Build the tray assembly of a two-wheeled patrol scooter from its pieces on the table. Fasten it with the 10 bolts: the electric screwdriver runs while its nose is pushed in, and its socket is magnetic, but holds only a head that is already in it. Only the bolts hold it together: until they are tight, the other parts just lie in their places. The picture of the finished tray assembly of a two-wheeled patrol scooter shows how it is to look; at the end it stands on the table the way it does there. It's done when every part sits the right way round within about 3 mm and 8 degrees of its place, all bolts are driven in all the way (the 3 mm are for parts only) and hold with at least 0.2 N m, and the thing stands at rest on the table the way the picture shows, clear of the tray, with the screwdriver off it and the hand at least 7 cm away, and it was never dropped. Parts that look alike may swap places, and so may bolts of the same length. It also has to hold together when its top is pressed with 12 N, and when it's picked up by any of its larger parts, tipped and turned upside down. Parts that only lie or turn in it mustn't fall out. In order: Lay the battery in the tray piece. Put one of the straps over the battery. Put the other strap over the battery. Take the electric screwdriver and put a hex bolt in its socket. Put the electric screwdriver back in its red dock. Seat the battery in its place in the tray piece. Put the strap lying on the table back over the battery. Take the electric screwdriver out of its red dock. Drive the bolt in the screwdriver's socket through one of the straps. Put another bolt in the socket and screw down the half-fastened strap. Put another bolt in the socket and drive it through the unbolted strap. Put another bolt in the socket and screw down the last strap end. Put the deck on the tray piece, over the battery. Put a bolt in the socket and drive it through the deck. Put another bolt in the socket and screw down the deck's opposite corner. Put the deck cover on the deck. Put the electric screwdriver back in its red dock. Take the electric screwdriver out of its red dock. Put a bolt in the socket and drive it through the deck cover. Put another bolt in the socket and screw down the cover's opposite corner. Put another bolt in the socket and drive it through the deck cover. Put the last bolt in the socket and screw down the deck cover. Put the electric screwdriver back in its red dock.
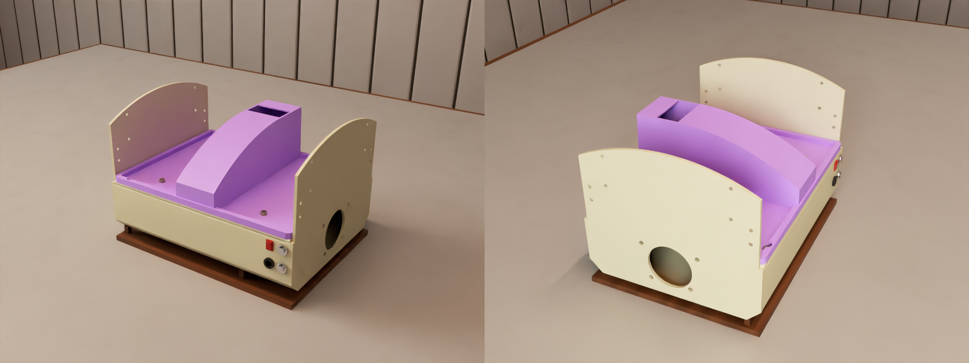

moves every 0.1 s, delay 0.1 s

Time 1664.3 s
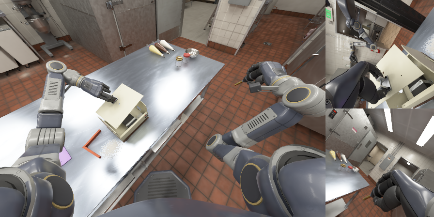C554 R597579347510580560513440579027t514527624i524569625m507570625r490543556l478542551e564625284 L428615348546584530423520561031t515476624i523431625m507430625r490457556l478458551e398596281

hold
L501497498499500499500
hold
hold
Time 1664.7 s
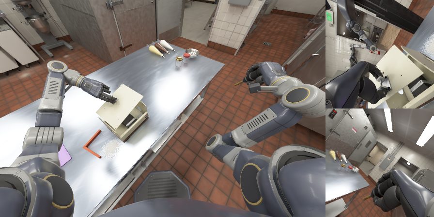C554 R597580347510580560513440579027t514527624i524569625m507570625r490543556l478542551e564625284 L428615348546583530424521562031t516476624i523431625m507430625r490457556l478458551e398596281

hold
hold
Ri498486496
hold
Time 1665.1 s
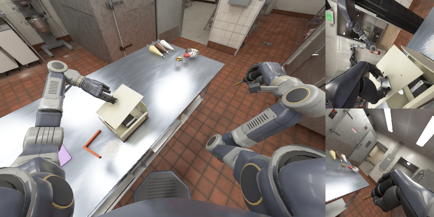C554 R597580347510580560513440579027t514527624i524569625m507570625r490543556l478542551e564625284 L428615348546583530424521562031t516476624i523431625m507430625r490457556l478458551e398596281

hold
hold
Lm499522489
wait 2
Li498515496
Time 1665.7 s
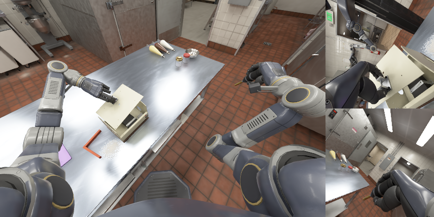C554 R597580347510580560513440579027t514527624i524569625m507570625r490543556l478542551e564625284 L428615348546583530424521562031t516476624i523431625m507430625r490457556l478458551e398596281

hold
hold
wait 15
L500498498
L501501498e496497500
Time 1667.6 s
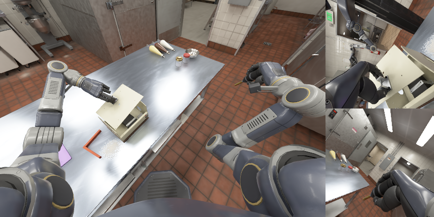C554 R597580347510580560513440579027t514527624i524569625m507570625r490543556l478542551e564625284 L428615348546583530424521562031t516476624i523431625m507430625r490457556l478458551e398596281

L501505498500501500500
L500512498e497499497
L501519498e496499496
L500521497500500499500e497500495
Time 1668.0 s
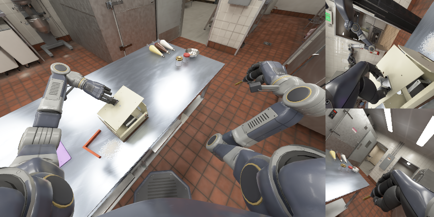C554 R597579347510580560513440579027t514527624i524569625m507570625r490543556l478542551e564624285 L429621348546584529424520562031t516476624i523431625m508430625r490457556l478458551e396595279

L500520496
L501520496
L502521498
L501520499498500501500
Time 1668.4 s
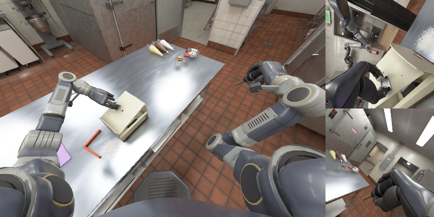C554 R597579347510580560513439578027t514527624i524569625m507570625r490543556l478542551e564624285 L429632348546583530424520562031t516476624i523431625m508430625r490457556l478458551e397598278

L500518500496500502500
L500513501495500503500t505463485
L501509501494500504500i499515496
L501507501493500505500
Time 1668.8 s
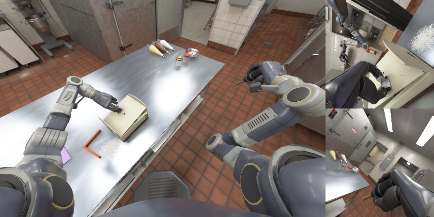C554 R597579347510580560513440579027t514527624i524569625m507570625r490543556l478542551e564624285 L429640349542588524423520561031t517476624i524430625m508430625r490457556l478458551e400598281

L502506500492500505500
L501506500493500504500
L500505500494500504500
L501503500495499503500
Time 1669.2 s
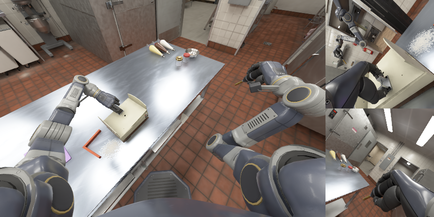C554 R597579347510580560513440579027t514527624i524569625m507570625r490543556l478542551e564624285 L429644349535593514422520559031t517476624i525431625m508430625r490457556l478458551e403595286

L501501499496499502500
L500499498498500501500
hold
hold
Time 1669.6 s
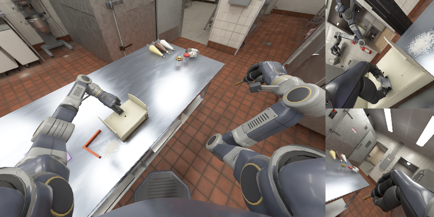C554 R597579347510580560513440579027t514527624i524569625m507570625r490543556l478542551e564624285 L429645350532594512421520558031t516476624i525431625m508430625r490457556l478458551e404594288

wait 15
Lt505463485
hold
hold
hold
hold
hold
hold
Lt506462485
hold
hold
hold
hold
hold
hold
hold
hold
L500497499498500500500
L500498500496500501500
L500499499
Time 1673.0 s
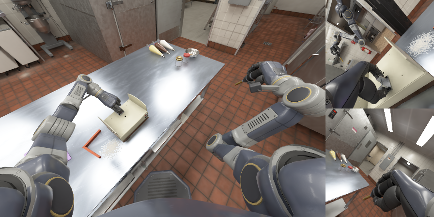C554 R597579347510580560513439579027t514527624i524569625m507570625r490543556l478542551e564624285 L429645350531595509421520558031t517476624i525431625m508430625r490457556l478458551e405593290

L500500498499500500500
L500501497
L500501497m497522489
hold
